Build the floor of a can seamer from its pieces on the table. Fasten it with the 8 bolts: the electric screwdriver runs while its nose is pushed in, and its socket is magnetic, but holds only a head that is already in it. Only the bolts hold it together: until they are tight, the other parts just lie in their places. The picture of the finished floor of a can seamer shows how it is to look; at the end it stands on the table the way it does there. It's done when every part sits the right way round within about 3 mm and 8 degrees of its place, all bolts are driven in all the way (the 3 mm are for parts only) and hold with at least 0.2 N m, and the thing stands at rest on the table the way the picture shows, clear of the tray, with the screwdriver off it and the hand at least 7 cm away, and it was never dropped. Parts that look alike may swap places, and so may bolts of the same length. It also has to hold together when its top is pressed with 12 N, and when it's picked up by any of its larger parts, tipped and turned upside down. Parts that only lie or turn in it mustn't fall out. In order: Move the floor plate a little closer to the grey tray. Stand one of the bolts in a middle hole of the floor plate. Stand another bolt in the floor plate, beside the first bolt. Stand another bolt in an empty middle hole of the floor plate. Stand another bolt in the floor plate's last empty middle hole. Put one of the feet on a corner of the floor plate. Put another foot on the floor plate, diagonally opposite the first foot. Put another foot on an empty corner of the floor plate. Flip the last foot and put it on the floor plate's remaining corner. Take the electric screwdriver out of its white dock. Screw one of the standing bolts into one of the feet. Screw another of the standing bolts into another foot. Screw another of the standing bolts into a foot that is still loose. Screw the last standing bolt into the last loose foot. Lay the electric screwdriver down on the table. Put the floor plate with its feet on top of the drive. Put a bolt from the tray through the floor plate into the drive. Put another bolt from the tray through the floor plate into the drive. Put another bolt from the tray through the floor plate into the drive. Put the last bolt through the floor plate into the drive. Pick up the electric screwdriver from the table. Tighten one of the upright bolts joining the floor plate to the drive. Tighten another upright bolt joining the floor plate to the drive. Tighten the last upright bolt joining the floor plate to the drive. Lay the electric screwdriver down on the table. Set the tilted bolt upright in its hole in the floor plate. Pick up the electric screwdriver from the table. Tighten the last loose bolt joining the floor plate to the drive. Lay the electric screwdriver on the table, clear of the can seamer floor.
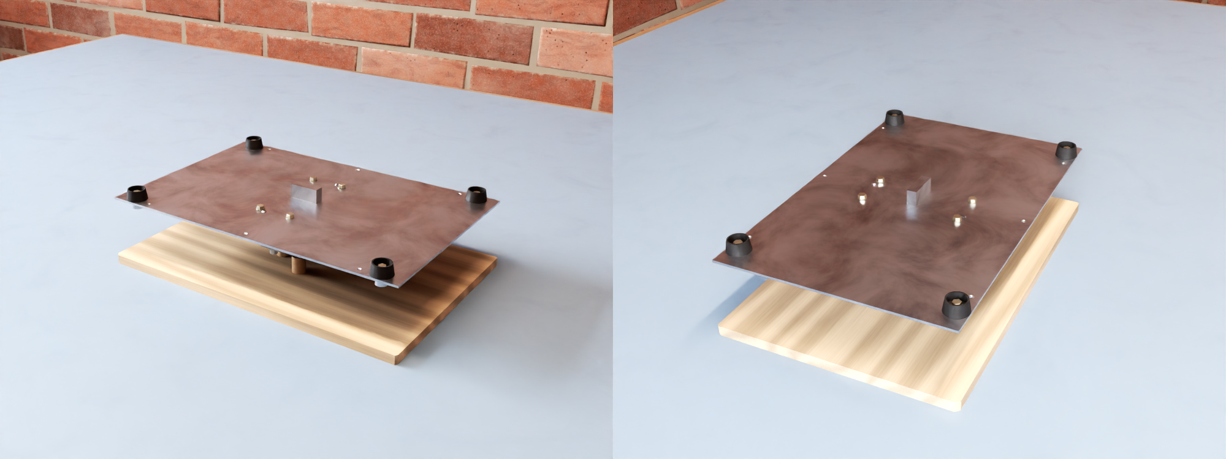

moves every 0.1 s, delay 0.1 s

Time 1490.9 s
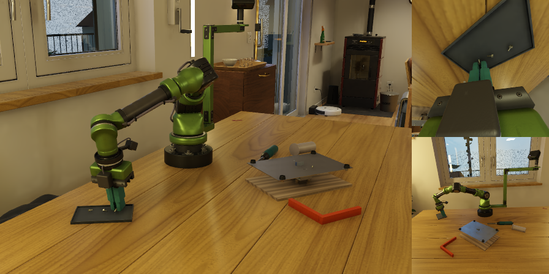C515 R446616517507598520405500531006e499533552

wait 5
Re470466513
hold
hold
hold
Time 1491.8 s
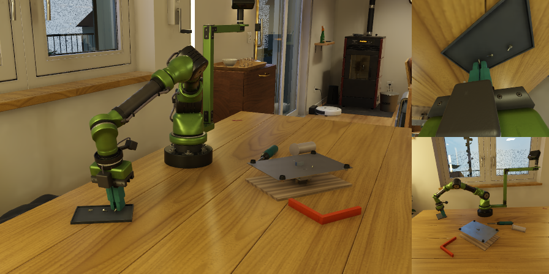C515 R446616517507598520405500531006e491525555

hold
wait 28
R501494501
R503485501
R509477501
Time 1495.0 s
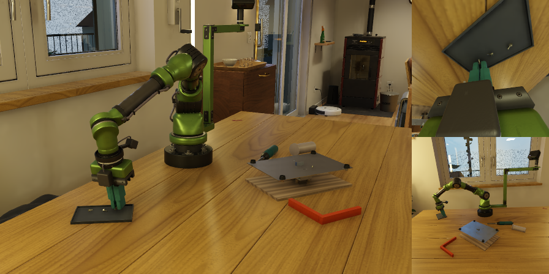C515 R446614518507598520405500531006e491524555

R515472502
R523469504500499500500
R531467506
R536467507501499500500
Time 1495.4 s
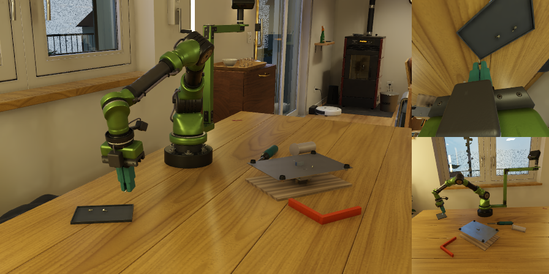C515 R454601519506598520405500530006e495516561

R538468508501498500500
R539469508
R539469507500498500500
R541470507e515485526
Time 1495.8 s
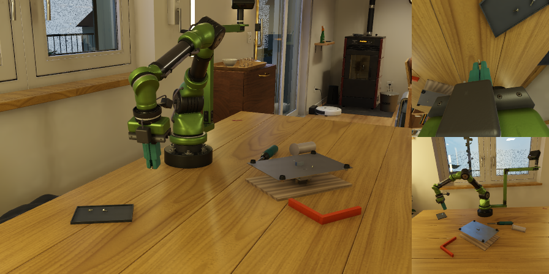C515 R471587522505598520404500528006e504506573

R542473510501499499500
R542476512501498499500
R542477512
R543480513501498500500
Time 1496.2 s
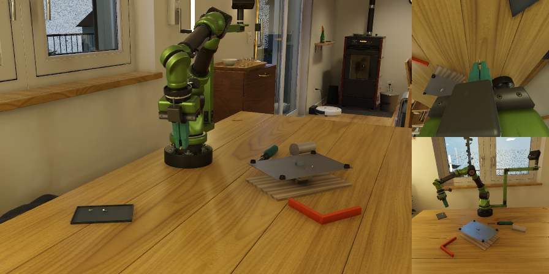C515 R490575527505598520403500525006e509499585

R543483515
R543486515505498498500
R543488514511498497500
R541494514516498496500
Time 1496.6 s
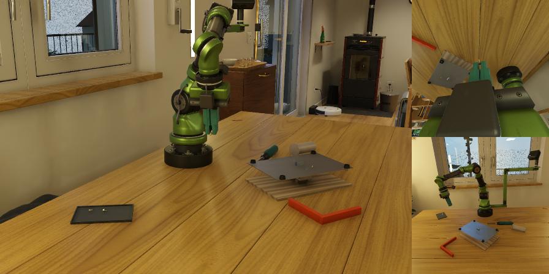C515 R509568533506596526403500522006e511495595

R538499515518499496500
R536503514518499496500
R535505513518499496500
R535506513518499496500
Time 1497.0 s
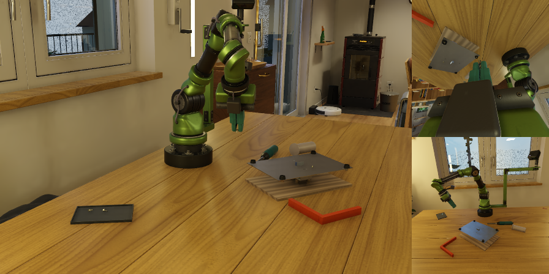C515 R526568540510586551402499520006e516501588

R534508512518499496500
R533510512518499496500
R532512512517499496500
R531514512517499496500e500521477
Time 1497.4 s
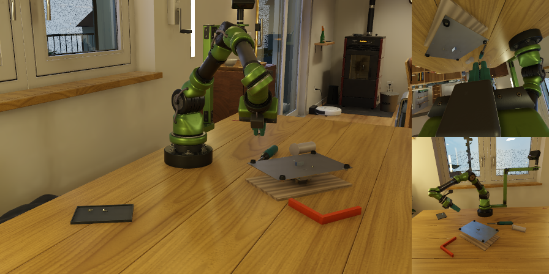C515 R541571545513568572402499518006e520509578

R531514512518499496500e495522474
R531514512518499496500e494525474
R530516513518499497500e495529475
R529517513518499497500
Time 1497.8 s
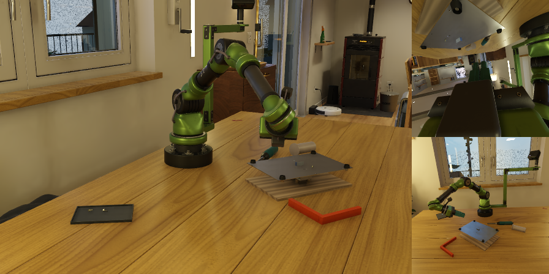C515 R554578551514545588401500516006e519519567

R529518513517499497500e499537478
R528519513515500497500e500538481
R526519511513500498500
R522519510510500499500e506533491
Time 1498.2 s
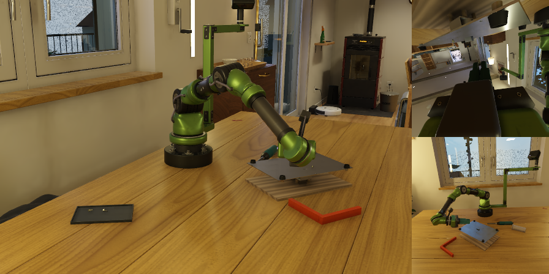C515 R567586557514521597401500514006e518535557

R517518509506500499500
R512516505e504519497
R508514503501500500500
R503509502
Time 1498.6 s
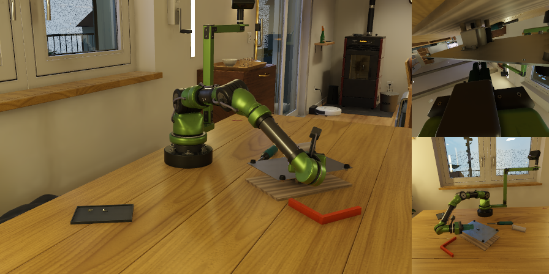C515 R574593560513513598401500513006e521548554

R501503501
hold
hold
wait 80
R501501500
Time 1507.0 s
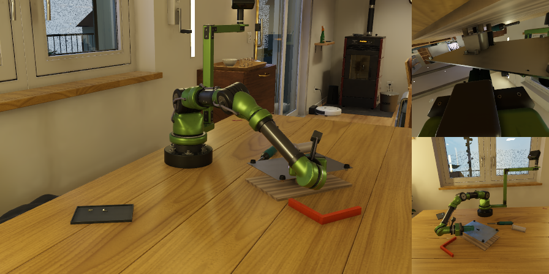C515 R574595560513512598401500513006e521550554

R501503499499501500500
R501504499
R500504500
R500504501
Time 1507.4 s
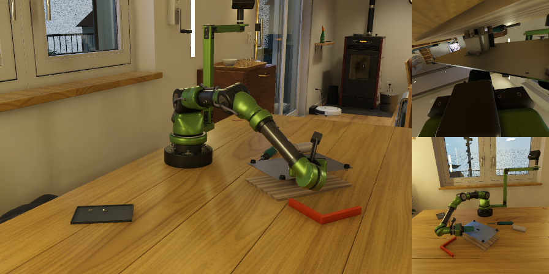C515 R574596560514513598401500514006e522550554

R500503500
R500502500
hold
R500501500
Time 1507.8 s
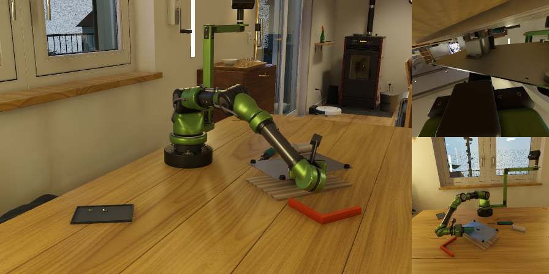C515 R574598560514513598401500514006e522551554

hold
R500501500
hold
R501501500
R501502500
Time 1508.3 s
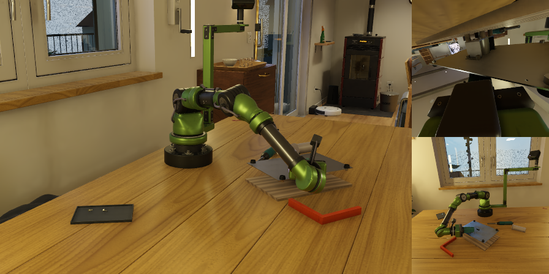C515 R574598560514513598401500514006e522551554

R500502501
R499502501
R499501500
R499501499
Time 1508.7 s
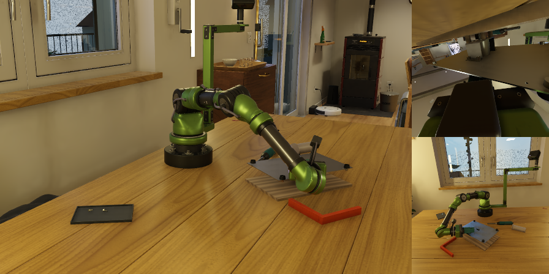C515 R574599560514513598401500514006e522551554

R500501499
R501501500
hold
R500501501
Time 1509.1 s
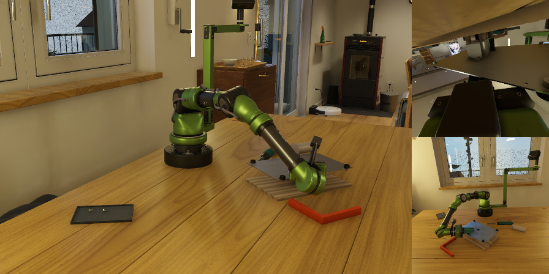C515 R574599560514513598401500514006e522552554

hold
R499501500
R500501500
R500500500
hold
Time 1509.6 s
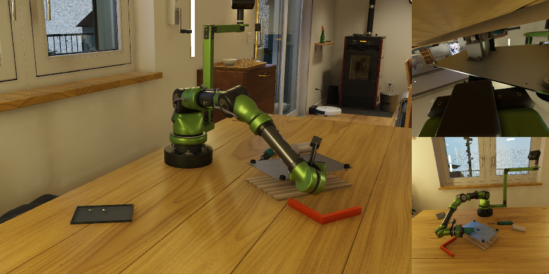C515 R574599560514513598401500514006e522552554

hold
hold
hold
Re491505495
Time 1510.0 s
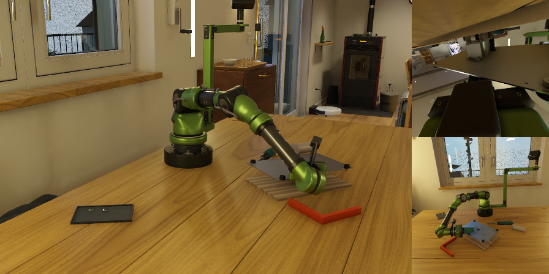C515 R574599560514513598401500514006e522552554

hold
hold
hold
hold
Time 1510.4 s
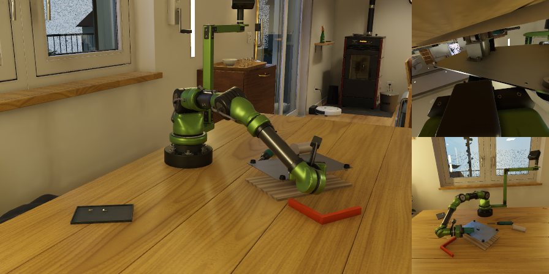C515 R574599560514513598401500514006e520553553

hold
hold
hold
hold
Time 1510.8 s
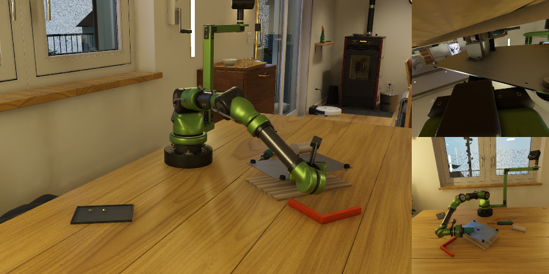C515 R574599560514513598401500514006e520553553

hold
hold
hold
R500500500500500500514
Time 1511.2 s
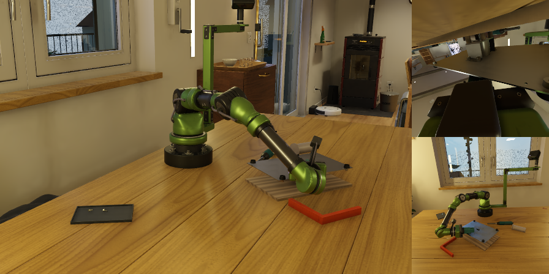C515 R574599560514513598401500514006e520553553

R500500500500500500511
hold
hold
hold
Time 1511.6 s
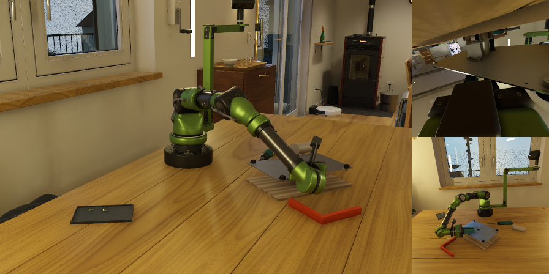C515 R574599560514513598401500514020e520553553

hold
hold
hold
hold
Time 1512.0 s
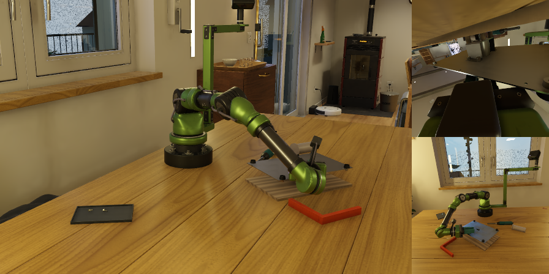C515 R574599560514513598401500514017e520553553

hold
hold
hold
hold
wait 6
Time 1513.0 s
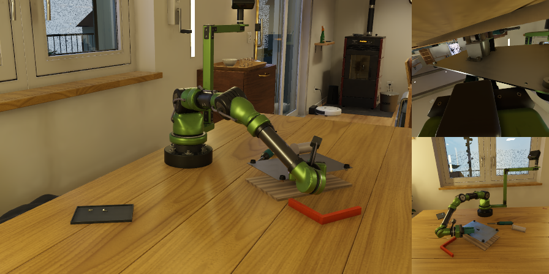C515 R574599560514513598401500514017e520553553

hold
hold
hold
hold
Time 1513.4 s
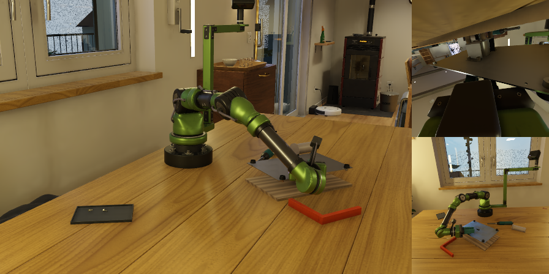C515 R574599560514513598401500514017e520553553

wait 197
R500494500
R500487500499500500503
R500488500495500500500
R500494500491500501500
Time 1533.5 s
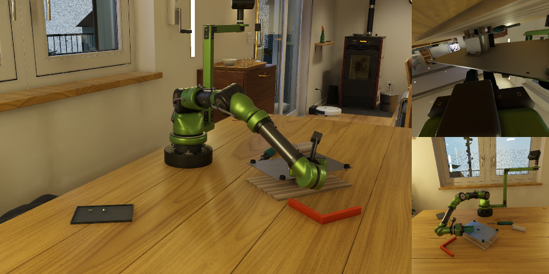C515 R574595560514515598401500514017e519550553

R500498500487500502500
R500499500484499502500
R500499500483499503500
R500499500482500503500
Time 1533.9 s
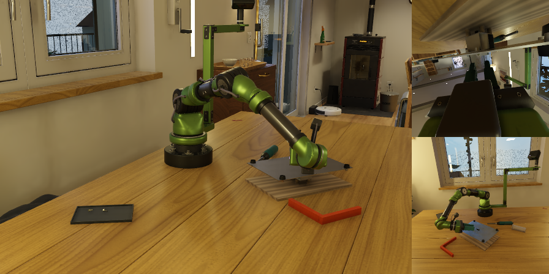C515 R574594560513535593401500514020e521539557

R500499499482501502500
R500499499482500502500
R500499499482500503500
R500499499482500503500
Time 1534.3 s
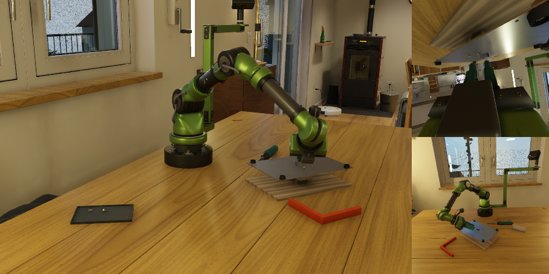C515 R574594560512560579401501514020e522525565

R500499499482500503500
R499499499482500503500
R499499500483500502500
R500499500483500502500
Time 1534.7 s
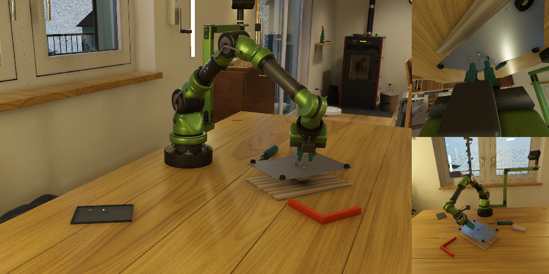C515 R574594560509579560401500514020e522514575

R500499499482500503500
R500499499482500503500
R500499499482500503500
R500499499482500503500
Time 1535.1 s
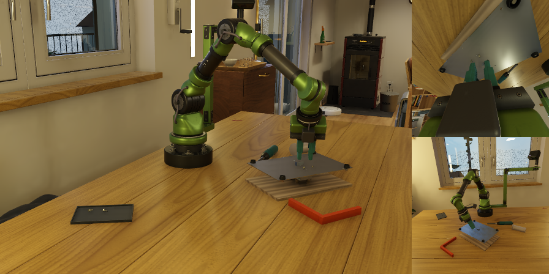C515 R574593559506593536401500514020e521505585

R500500499483500503500
R500500499483500503500
R500500499482500503500
R500500499482500503500
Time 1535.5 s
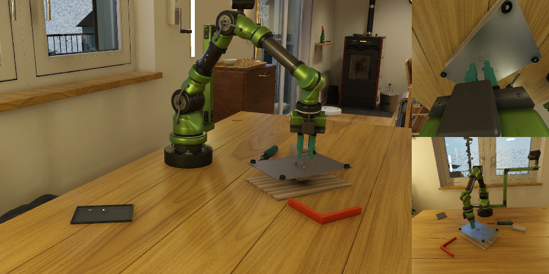C515 R574593559501599510401500515020e521499595

R500500499482500503500
R500500499482500502500
R500500499483500502500
R500500499483500503500
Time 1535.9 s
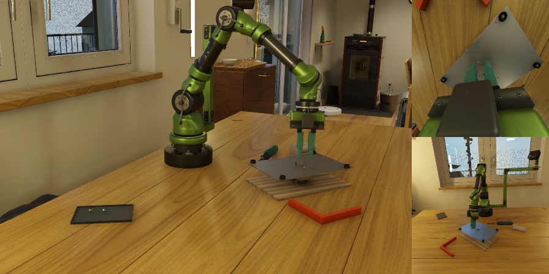C515 R574593558498598483401500514020e521496605

R500501500485500503500
R500501500486500502500
R500501500488500502500
R500501500490500502500
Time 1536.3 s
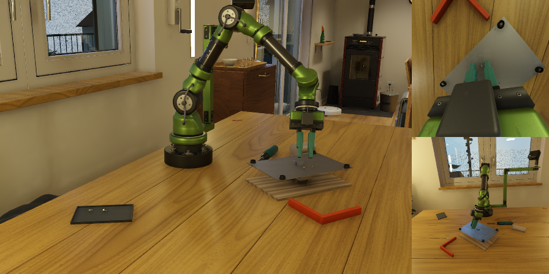C515 R574594558494592461401500514020e522495612

R500503499493500501500
R500506499
R500505500499500500500
hold
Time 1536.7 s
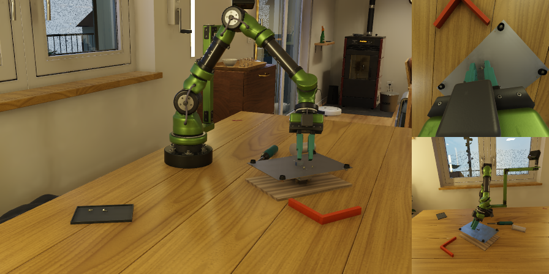C515 R574595558493588453401500514020e525496615

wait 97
R500500500500500500491
R500503500498500500500
R500507499495499501500
R499508499493499501500
